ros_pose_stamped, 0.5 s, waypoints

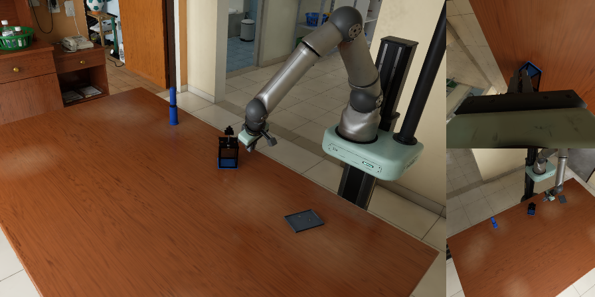R 430 -211 150, -31 -32 -89, 95 -4 -32, 6. Base. Camera 1306 523 848, -60 -60 -53, -73 69 4
pose: {position: {x: 0.4303, y: -0.2108, z: 0.1498}, orientation: {x: -0.682, y: -0.694, z: 0.230, w: 0.001}}
gripper: {position: 0.0058}
base: {forward: 0.0000, left: 0.0000, turn_left: 0.000}

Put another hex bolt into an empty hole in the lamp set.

pose: {position: {x: 0.4204, y: -0.2566, z: 0.1581}, orientation: {x: -0.797, y: -0.573, z: 0.184, w: -0.054}}
gripper: {position: 0.0000}
